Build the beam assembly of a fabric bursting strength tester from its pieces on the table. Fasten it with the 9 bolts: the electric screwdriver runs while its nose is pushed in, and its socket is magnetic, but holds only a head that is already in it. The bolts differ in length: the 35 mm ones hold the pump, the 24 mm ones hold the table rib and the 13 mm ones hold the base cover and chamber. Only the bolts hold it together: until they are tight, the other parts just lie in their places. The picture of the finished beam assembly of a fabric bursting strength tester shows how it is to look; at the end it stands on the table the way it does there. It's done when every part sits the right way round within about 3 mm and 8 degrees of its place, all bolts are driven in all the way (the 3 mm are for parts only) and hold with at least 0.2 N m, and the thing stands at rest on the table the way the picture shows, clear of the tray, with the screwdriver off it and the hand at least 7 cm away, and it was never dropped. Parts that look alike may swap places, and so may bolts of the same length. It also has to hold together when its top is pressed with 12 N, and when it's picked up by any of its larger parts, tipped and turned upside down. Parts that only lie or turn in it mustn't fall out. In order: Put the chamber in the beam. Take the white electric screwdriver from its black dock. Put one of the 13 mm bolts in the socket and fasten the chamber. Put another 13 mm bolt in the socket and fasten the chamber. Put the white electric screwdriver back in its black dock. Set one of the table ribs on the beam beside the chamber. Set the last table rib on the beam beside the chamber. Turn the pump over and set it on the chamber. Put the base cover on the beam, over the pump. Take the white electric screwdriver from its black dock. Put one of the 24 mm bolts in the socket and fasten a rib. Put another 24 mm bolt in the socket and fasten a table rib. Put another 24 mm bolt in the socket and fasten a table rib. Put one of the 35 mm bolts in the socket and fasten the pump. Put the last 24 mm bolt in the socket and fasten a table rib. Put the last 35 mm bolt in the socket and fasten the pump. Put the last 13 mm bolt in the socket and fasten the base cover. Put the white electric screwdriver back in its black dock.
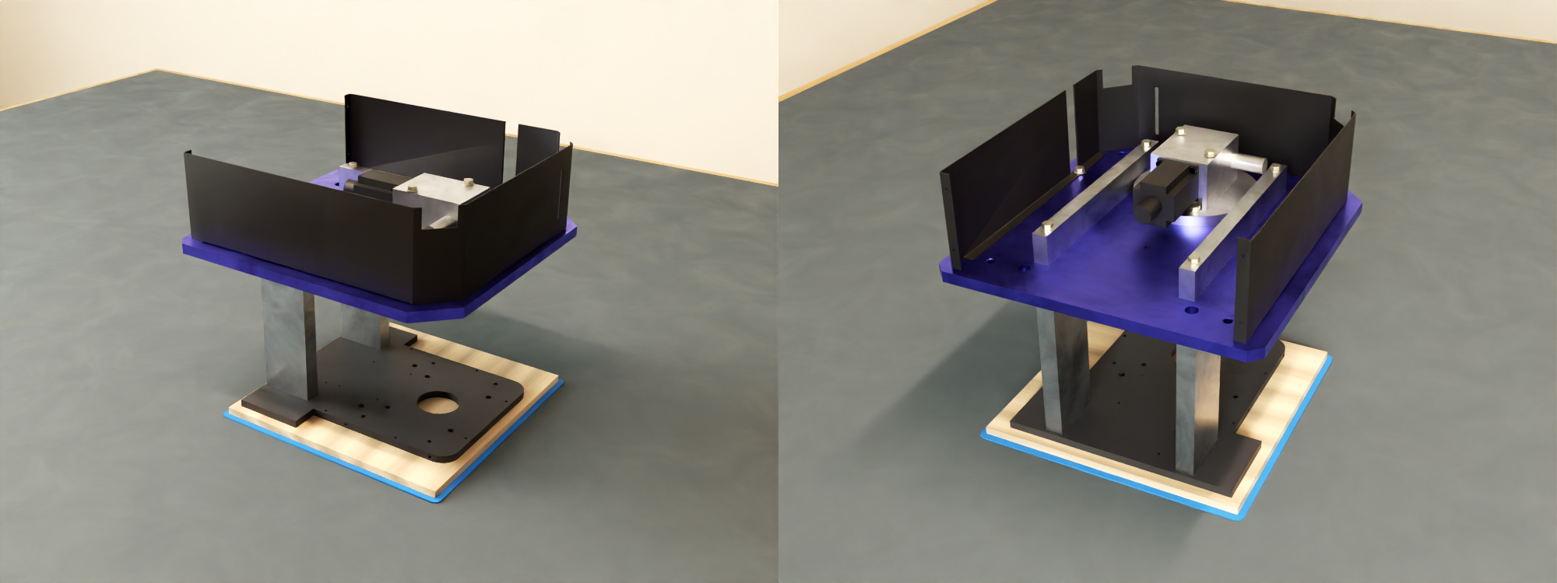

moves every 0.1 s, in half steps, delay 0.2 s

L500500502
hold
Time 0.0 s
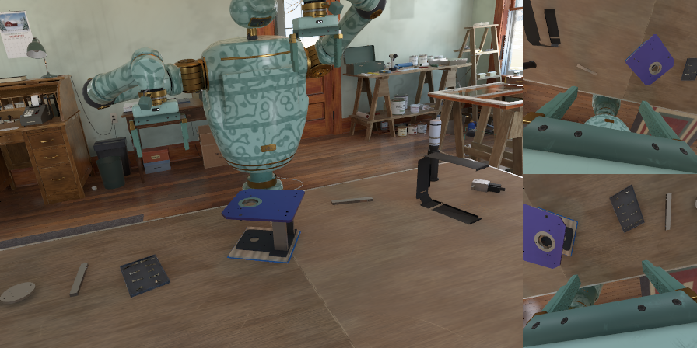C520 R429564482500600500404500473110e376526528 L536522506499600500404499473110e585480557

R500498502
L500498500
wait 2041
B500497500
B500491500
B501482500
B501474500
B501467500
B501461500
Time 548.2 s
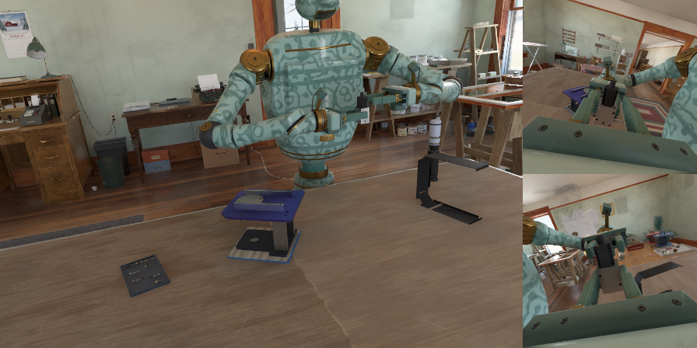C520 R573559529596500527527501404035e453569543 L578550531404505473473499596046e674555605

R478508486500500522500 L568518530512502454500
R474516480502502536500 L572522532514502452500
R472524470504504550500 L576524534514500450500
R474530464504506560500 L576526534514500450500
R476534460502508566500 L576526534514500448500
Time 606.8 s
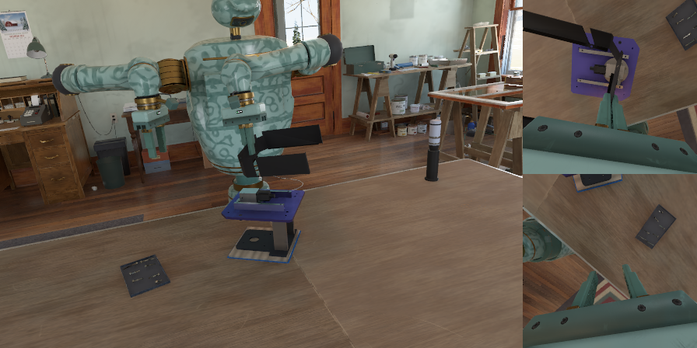C520 R421569498500600500473500404045e355514529 L479576486500598481406507533001e544514529

L456556488490494516500
L476554494492496510500
L488548498496498506500
L494542500
L498532502
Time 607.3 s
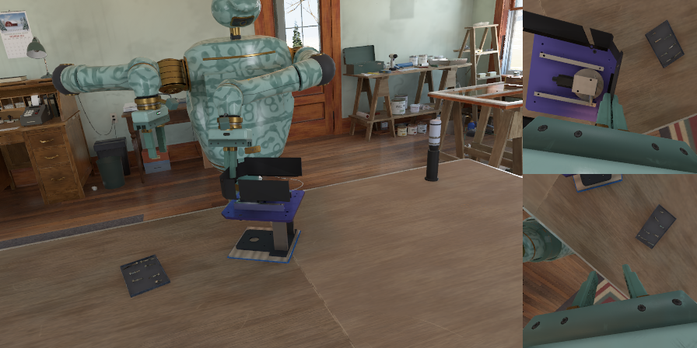C520 R421569498500600500473500404045e355514529 L470589483491596475404499528001e540526528

L500520502498500500500
L502510500
hold
hold
hold
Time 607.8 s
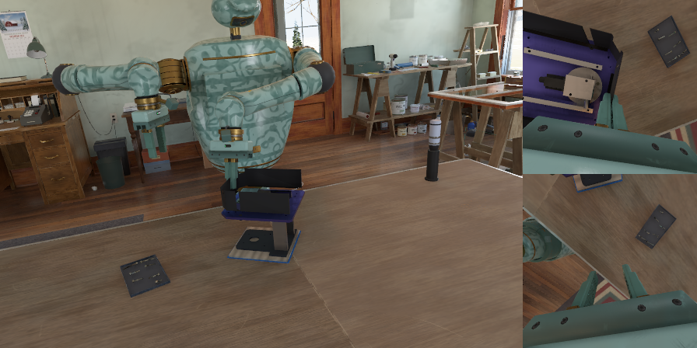C520 R421569498500600500473500404045e355514529 L470594483491596474404498528001e540529528

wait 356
L500502500498500498500
L500506498496500496500
L500506498
L502504500
L502504502
hold
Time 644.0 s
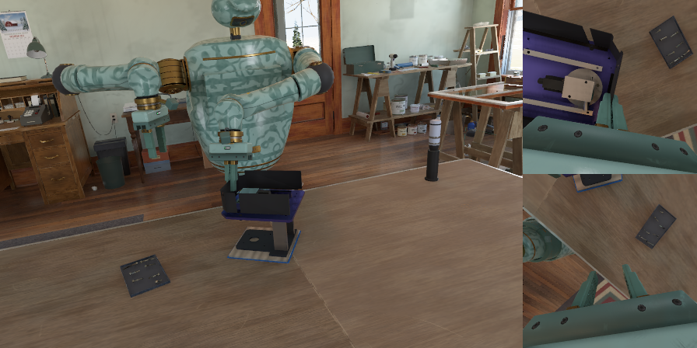C520 R421569498500600500473500404045e355514529 L470596483492596473404500528001e539530528

L500502500
hold
hold
L502500500
hold
L500500502
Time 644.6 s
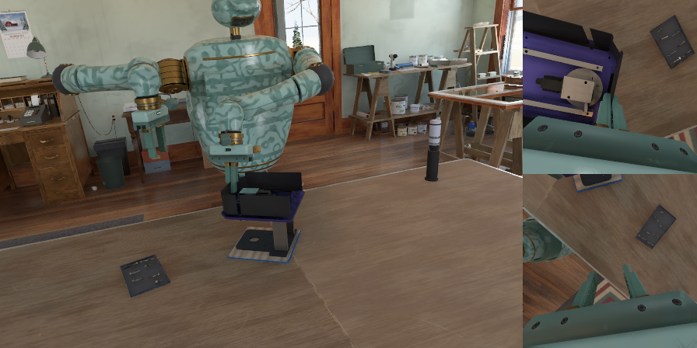C520 R421569498500600500473500404045e355514529 L471597483492596473404500528001e539531528

hold
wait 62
L500496502
L500492502
L500492502
L502492500
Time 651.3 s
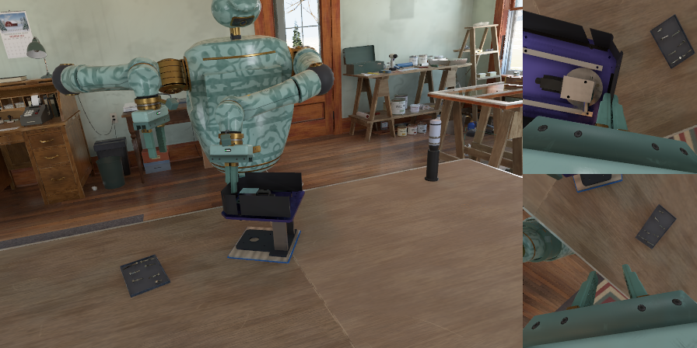C520 R421569498500600500473500404045e355514529 L470597483492596473404500528001e539530528

L502496500
L500498500500500500500
hold
hold
hold
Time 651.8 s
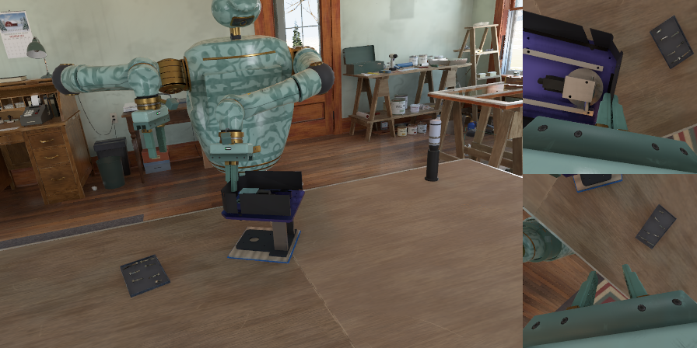C520 R421569498500600500473500404045e355514529 L470596483492596473404500528001e540530528

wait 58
L500500502
hold
L500502502
L500502500
hold
L500500502
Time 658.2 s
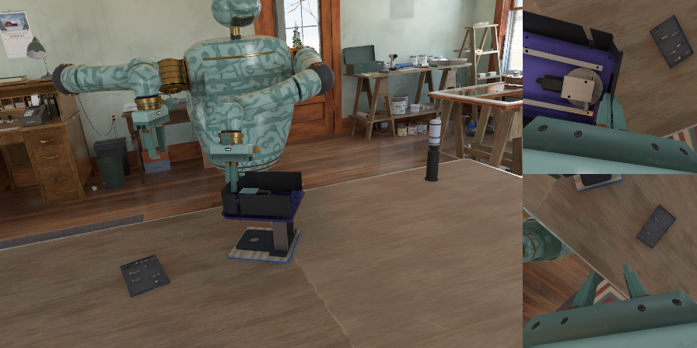C520 R421569498500600500473500404045e355514529 L470597483492596473404500528001e539530528

hold
L500500502
L500500502
L500500500
hold
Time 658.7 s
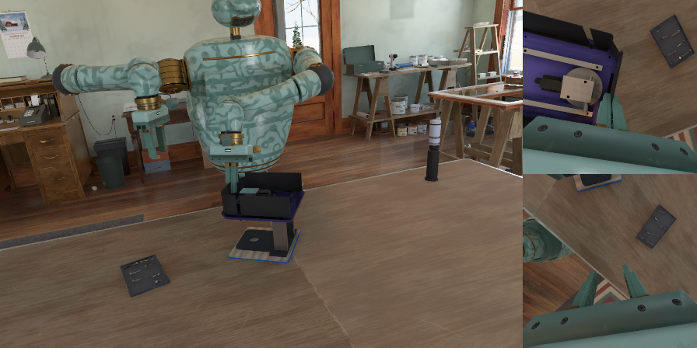C520 R421569498500600500473500404045e355514529 L470597483492596473404500528001e539531528

hold
L500498502
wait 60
L502496500
hold
L504496500
L502498500
L500500500
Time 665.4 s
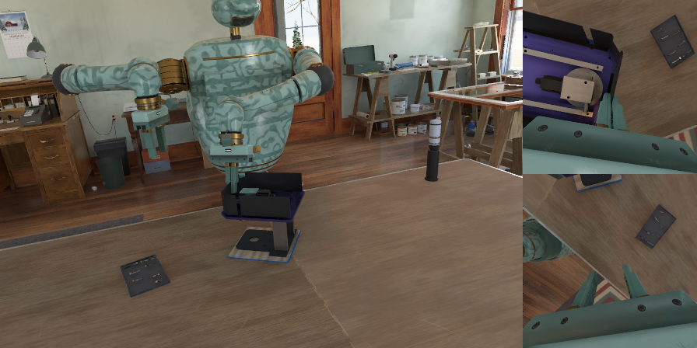C520 R421569498500600500473500404045e355514529 L471597483492596473404500528001e540531528

hold
L500500502
hold
hold
hold
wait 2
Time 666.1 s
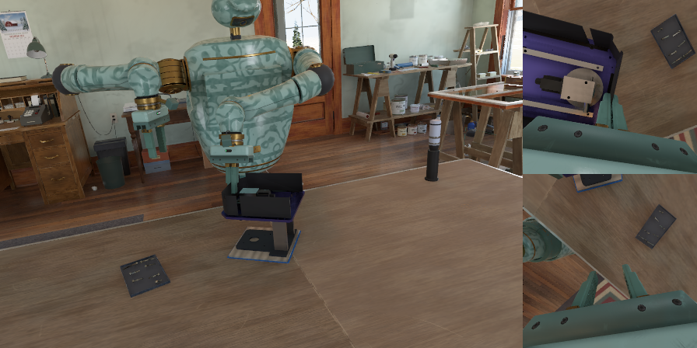C520 R421569498500600500473500404045e355514529 L471598483492596473404500528001e540531528

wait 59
L500500500500500500514
L500500500500500500510
hold
L500500502
L500500502
hold
hold
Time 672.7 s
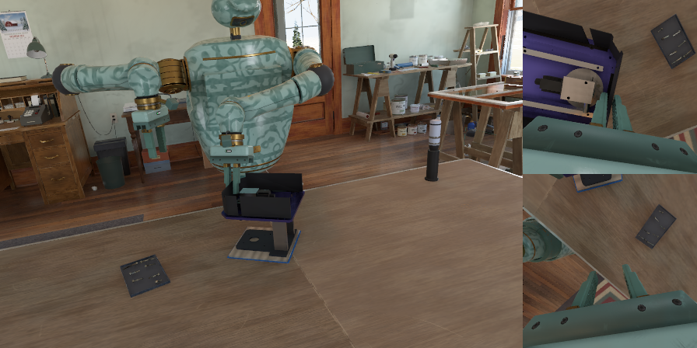C520 R421569498500600500473500404045e355514529 L471598483492596473404500528011e540531528

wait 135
L500494500
L500488502
L500478502
L500468500
L502458502
L506452504500502500500
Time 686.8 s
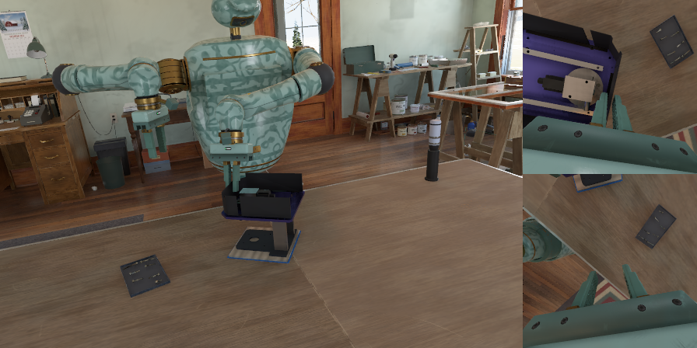C520 R421569498500600500473500404045e355514529 L471594483492596473404500528011e540528528

L520450510500508498500
L536448518502514496505
L556452526502520492500
L572456534502526490505
L584462540504530492500
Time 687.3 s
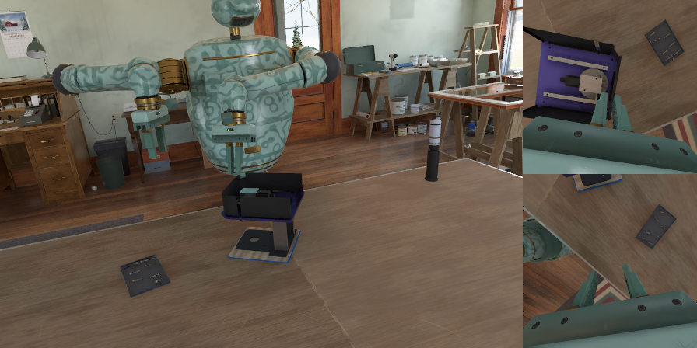C520 R421569498500600500473500404045e355514530 L476581486492596474407502536016e549520529

L594470542504530490505
L596476544504530490500
L596478546504532490506
L596482548504532492500
L596486548504530492506
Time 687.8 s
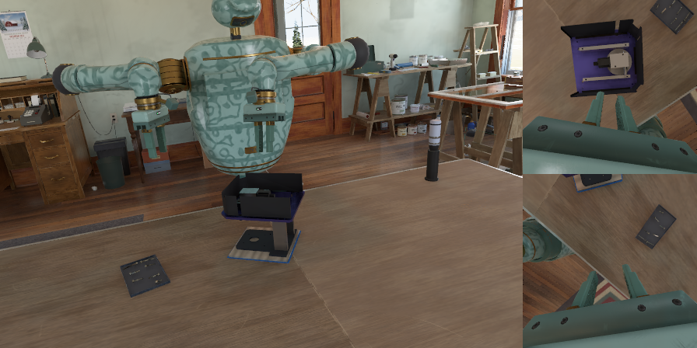C520 R421569498500600500473500404045e355514530 L503572498493597478423509563028e574514538

L596488548504530490500
L594488548504530490506
L594490548504530492500
L596494550504532492506
L596494550504532492500
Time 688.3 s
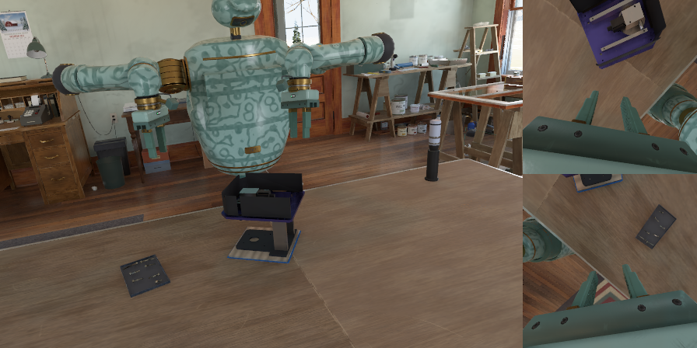C520 R421569498500600500473500404045e355514530 L526568509494598481442512581040e596514556

L594492550504530492506
L594490548506530492500
L596492546506532492505
L598494548504532494500
L596494552504530494503
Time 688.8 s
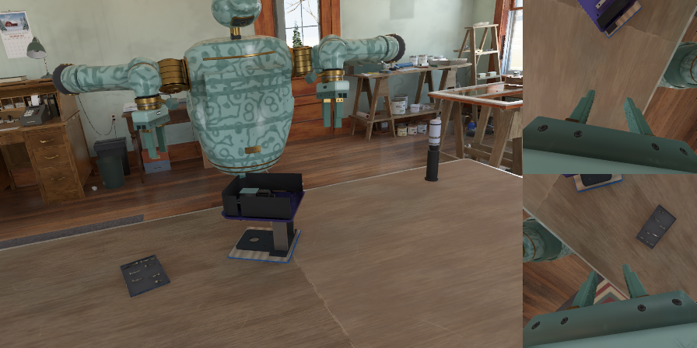C520 R421569498500600500473500404045e355514530 L552566522495599485469513594057e610517581

L596492552504530494500
L596490548504532494500
L596494546506532494500
L598498546506532494500
L598500546504530494500
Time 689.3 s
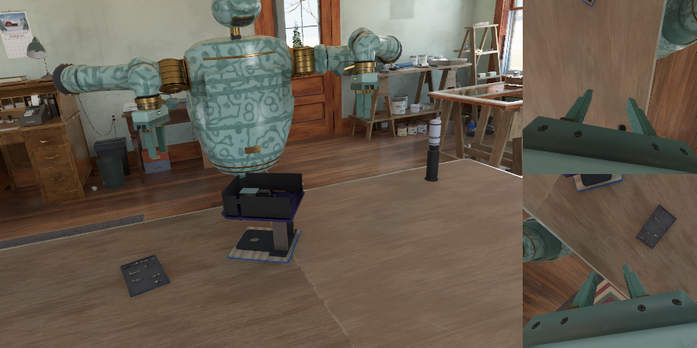C520 R421569498500600500473500404045e355514530 L581563537496599489502511599060e614520607

L598500546504530494504
L596502546504532496500
L596502544504532496500
L596504546504530496500
L598508550504530496500
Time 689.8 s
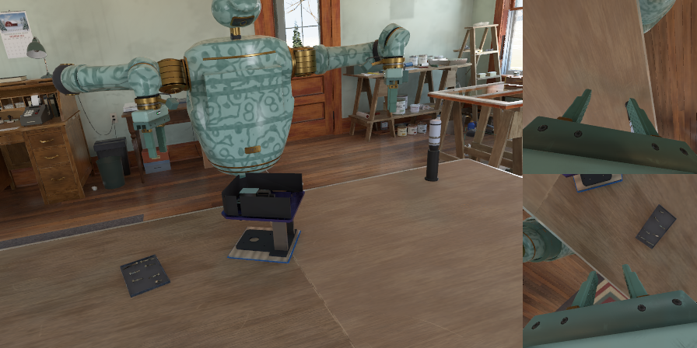C520 R421569498500600500473500404045e355514530 L607563549497600493532507594064e612520624

L596510550504532496500
L596514548506532496500
L590524544506530496503
L582534538504528496500
L568538532502524496500
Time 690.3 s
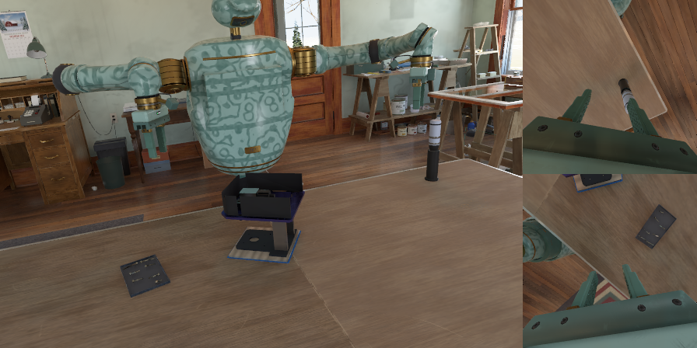C520 R421569498500600500473500404045e355514530 L631566561498600497556503583064e611520630

L548536524502516496500
L528528514502510498503
L512518504500504498494
L504510500500502498500
hold
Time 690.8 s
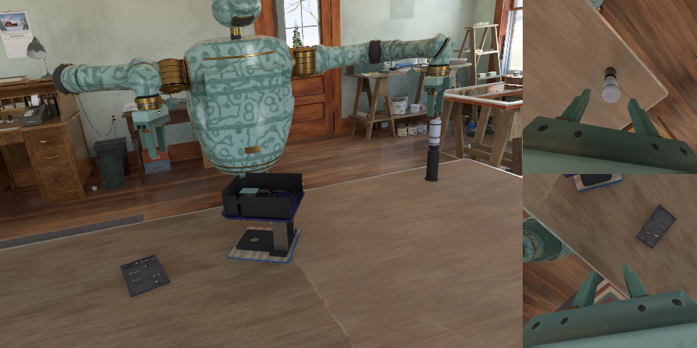C520 R421569498500600500473500404045e355514530 L645575567499600500569501572061e611521630

hold
hold
hold
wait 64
L500508500
L500518500
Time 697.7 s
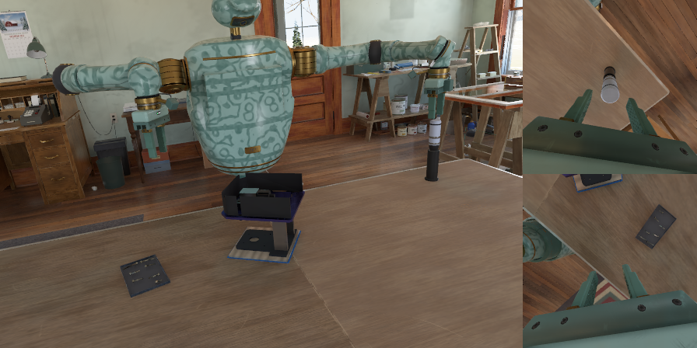C520 R421569498500600500473500404045e355514529 L645576567500600500570500572061e611521630

L498534502
L498546502
L498550502
L500552500
L500554500
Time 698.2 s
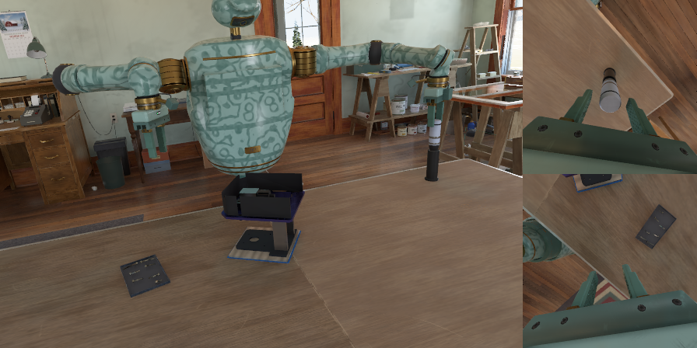C520 R421569498500600500473500404045e355514529 L645586567500600500570500572061e611521630

L500552500
L500540502
L500528502
L500518500
L500512500
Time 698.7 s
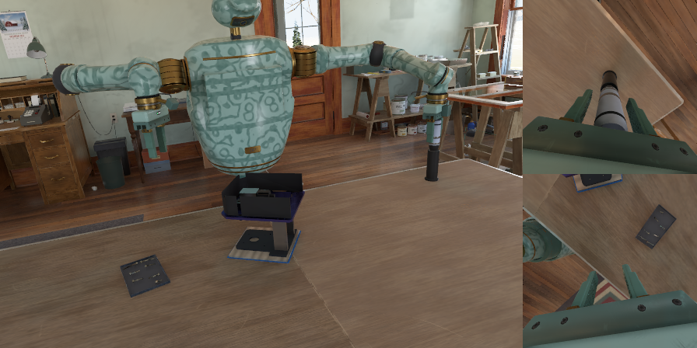C520 R421569498500600500473500404045e355514529 L645599567500600500570500572061e611522627

L500508500
L500504502
L500502502
hold
hold
L500502500500500500460
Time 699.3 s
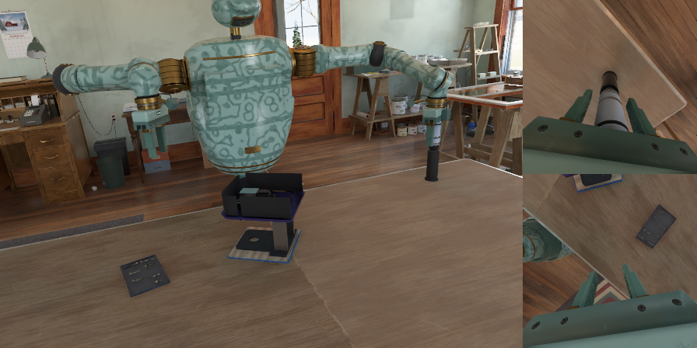C520 R421569498500600500473500404045e355514530 L645601567500600500570500572061e612523627

L500502502500500500460
L500502502500500500460
L500502502500498500490
L500502502500498500490
L500502502500500500490
hold
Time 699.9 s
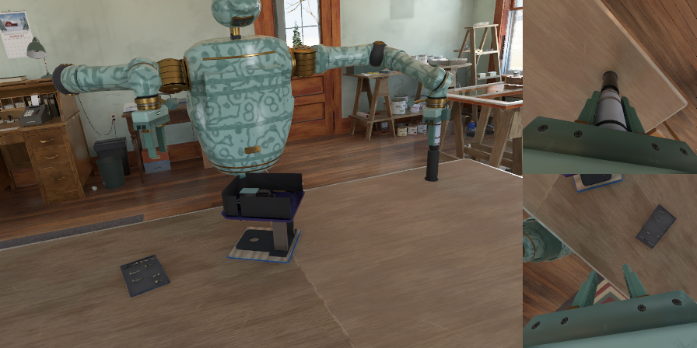C520 R421569498500600500473500404045e355514529 L645601567500600499569501572036e612523627

hold
hold
hold
hold
hold
hold
hold
hold
hold
L500502502502500500500
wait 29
L500498502
L500494504
L500482502
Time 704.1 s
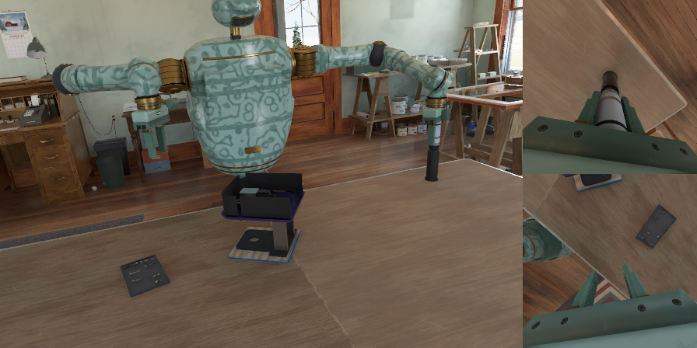C520 R421569498500600500473500404045e355514529 L645601567500600499570500572036e612523627

L500468502
L498458500
L498452498
L500450500
L500450502
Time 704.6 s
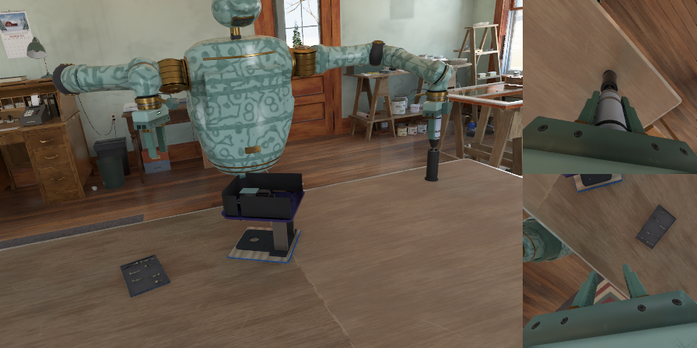C520 R421569498500600500473500404045e355514529 L645593567500600500570500572036e611522629

L500452502
L498452500
L498452500
L498452500
L496450498500496500500
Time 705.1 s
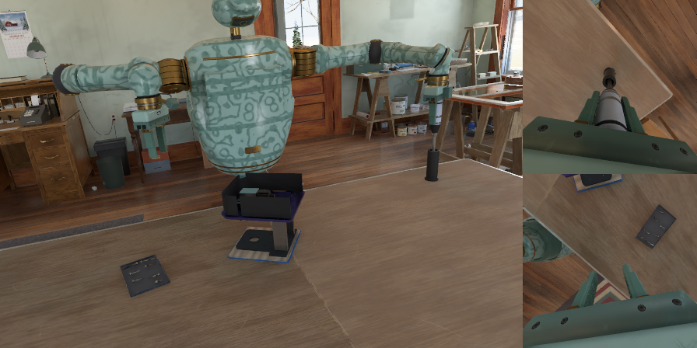C520 R421569498500600500473500404045e355514529 L645580567500600500570500572036e610520631

L492448496500492500500
L484444486500482500500
L472440476500470500500
L456444462500460500500
L444450450500454502500
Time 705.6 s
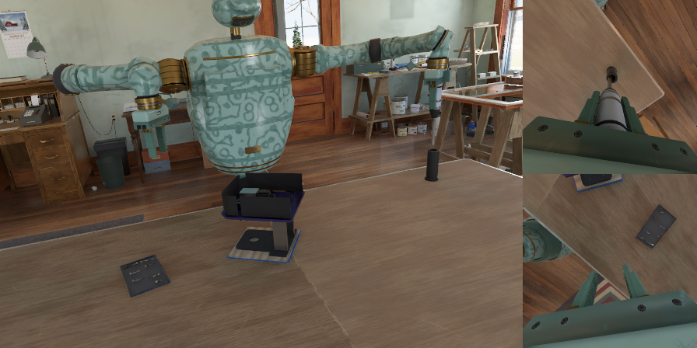C520 R421569498500600500473500404045e355514529 L641565564500600499559500581036e611519629

L434458444500450502500
L428466442500448500500
L426470440500448500500
L422470436500448502500
L422474434500448502500e506496432
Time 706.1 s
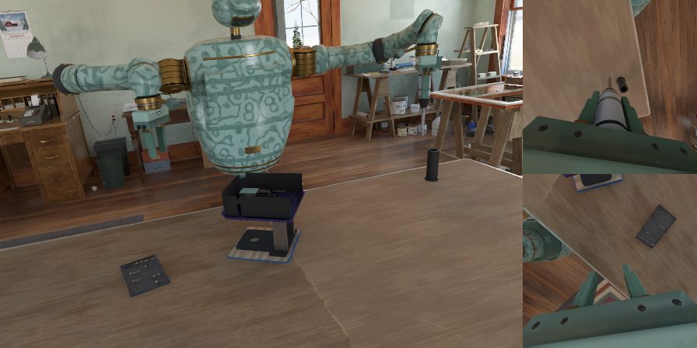C520 R421569498500600500473500404045e355514529 L624554549501600499516501599036e613520618

Re498500502 L422476436500448500500
L422480440500448500500
L422484440500448502500
L424484438500448502500e492480430
L424484438500448500500
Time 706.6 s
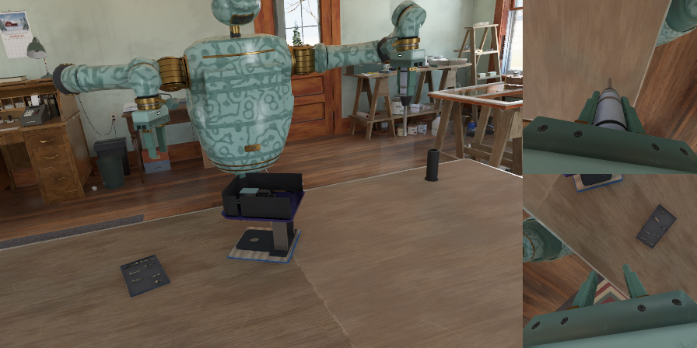C520 R421569498500600500473500404045e355514529 L602549532500600500467500594036e614518599

L430486442498452500500
L438490450498458500500
L456490462500468500500
L474492476500480500500
L486494488498488502500
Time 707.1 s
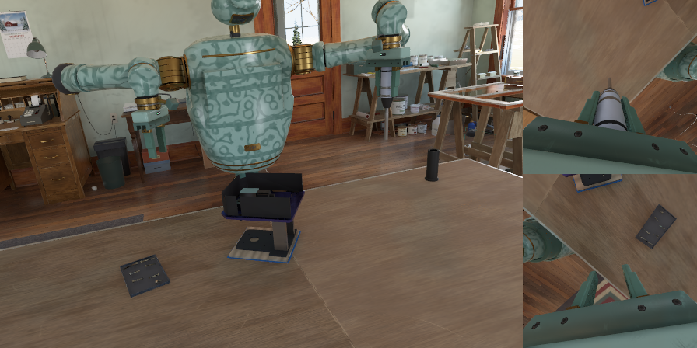C520 R421569498500600500473500404045e355514529 L584546516500600501431499572036e610512581

hold
hold
hold
hold
hold
hold
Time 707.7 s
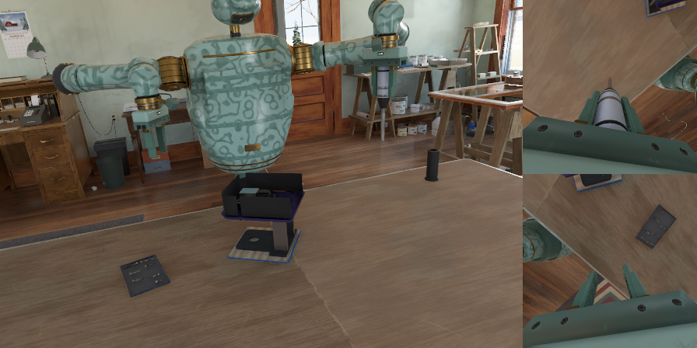C520 R421569498500600500473500404045e355514530 L583546515499600500428499570036e609512580

hold
B500496500
B500487500
B500476500
L492494498500500498500 B501466500
B501458500
B500452499
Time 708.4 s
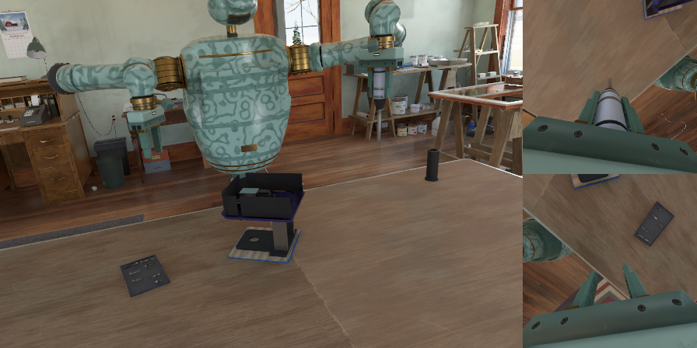C520 R414569496499600500473500404045e346514527 L576546513499600500428499570036e600512577

B500450499
B501449500
B501453500
B500458500
B500466500
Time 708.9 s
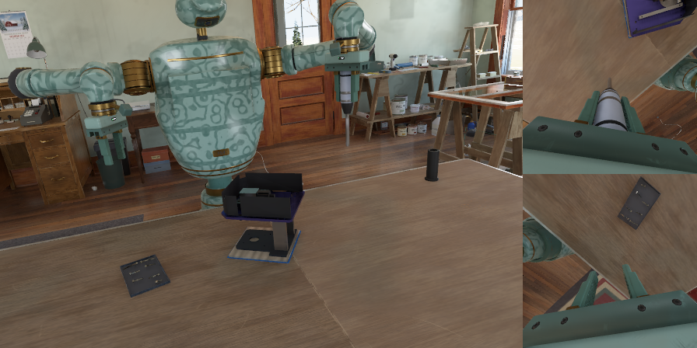C520 R385569487500600500473500404045e320514520 L548546504500600500428500570036e574512569

B500476500
B500487500
hold
hold
hold
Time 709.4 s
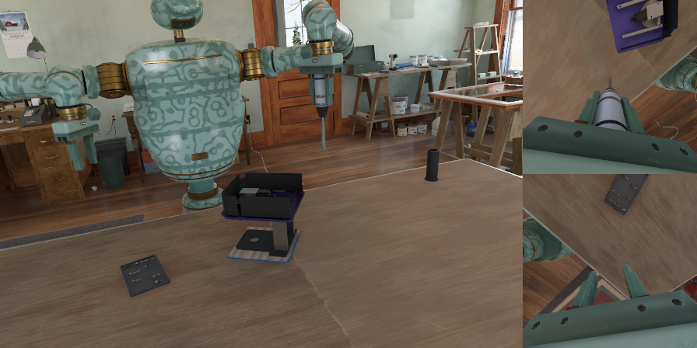C520 R375569484500600500473500404045e309514517 L537546501500600500428500570036e563512566

hold
hold
hold
hold
hold
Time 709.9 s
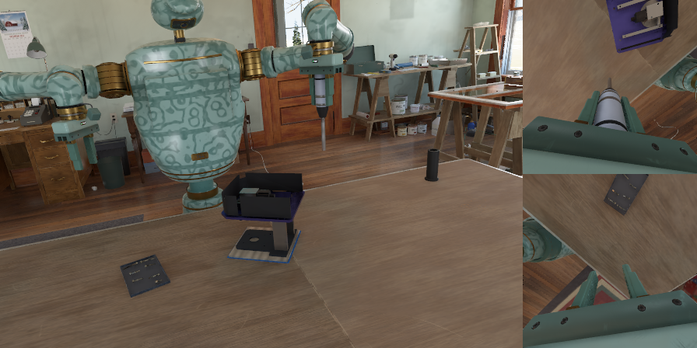C520 R375569484500600500473500404045e310514517 L537546502500600500428500570036e563512566

hold
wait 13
R500500500
R506508494500496500500
R514518484500490500496
R524530472500482500500
